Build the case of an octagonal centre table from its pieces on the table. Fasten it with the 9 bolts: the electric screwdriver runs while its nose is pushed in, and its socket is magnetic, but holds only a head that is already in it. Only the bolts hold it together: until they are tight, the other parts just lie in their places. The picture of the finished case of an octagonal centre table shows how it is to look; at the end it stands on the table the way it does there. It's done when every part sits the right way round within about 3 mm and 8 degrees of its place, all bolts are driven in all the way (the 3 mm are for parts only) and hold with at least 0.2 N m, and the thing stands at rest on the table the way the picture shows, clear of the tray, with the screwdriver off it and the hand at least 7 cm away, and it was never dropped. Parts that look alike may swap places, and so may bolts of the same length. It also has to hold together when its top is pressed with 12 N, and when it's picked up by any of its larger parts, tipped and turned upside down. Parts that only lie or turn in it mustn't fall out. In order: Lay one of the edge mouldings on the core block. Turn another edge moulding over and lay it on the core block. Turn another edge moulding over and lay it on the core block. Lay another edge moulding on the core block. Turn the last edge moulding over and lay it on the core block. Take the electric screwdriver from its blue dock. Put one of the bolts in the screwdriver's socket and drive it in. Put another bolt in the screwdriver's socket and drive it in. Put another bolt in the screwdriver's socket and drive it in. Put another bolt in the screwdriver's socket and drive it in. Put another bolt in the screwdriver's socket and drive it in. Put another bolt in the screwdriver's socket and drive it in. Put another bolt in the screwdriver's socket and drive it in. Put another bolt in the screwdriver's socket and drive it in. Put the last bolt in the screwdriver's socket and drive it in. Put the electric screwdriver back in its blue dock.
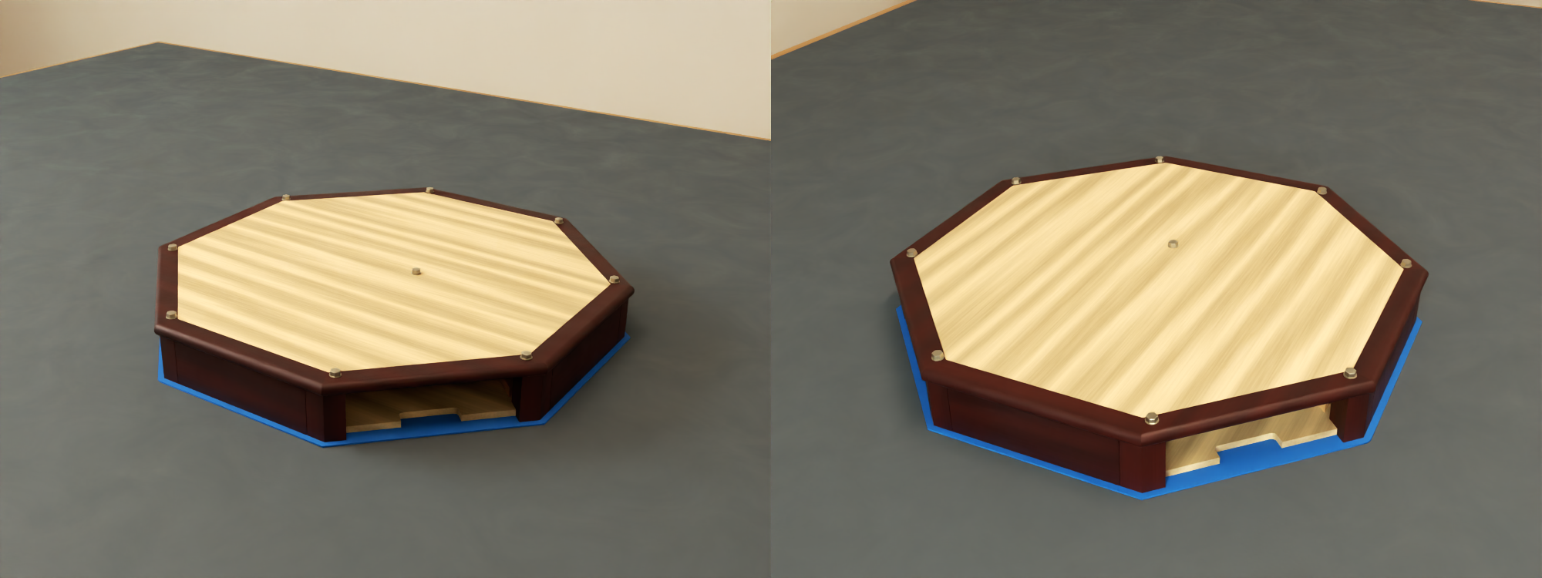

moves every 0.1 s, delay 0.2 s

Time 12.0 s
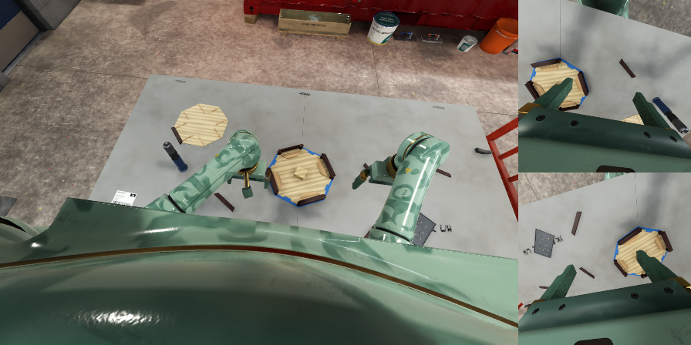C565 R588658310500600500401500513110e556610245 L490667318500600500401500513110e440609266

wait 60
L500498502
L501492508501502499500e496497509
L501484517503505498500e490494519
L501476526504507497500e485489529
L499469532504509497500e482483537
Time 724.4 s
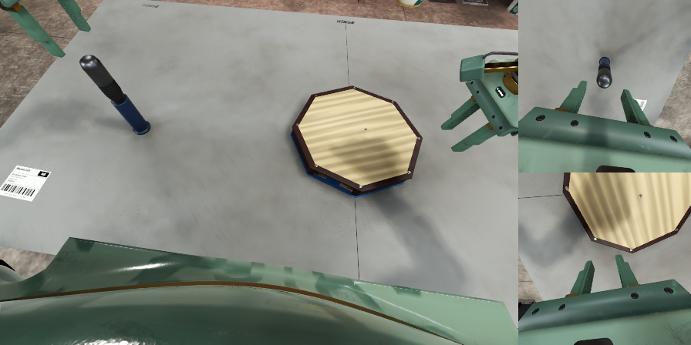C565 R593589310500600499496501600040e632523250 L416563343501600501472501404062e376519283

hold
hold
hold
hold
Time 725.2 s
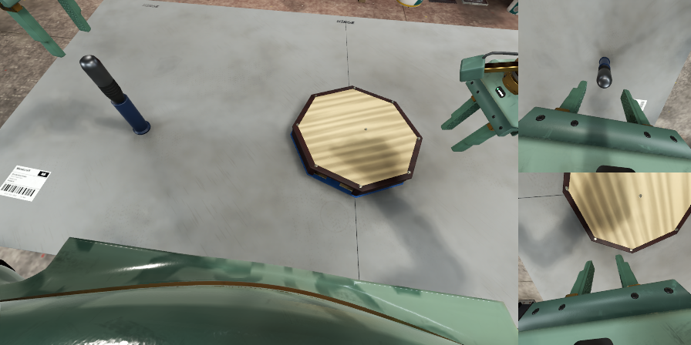C565 R593589310500600499496501600040e632523250 L416563343501600501472501404062e376519283

done
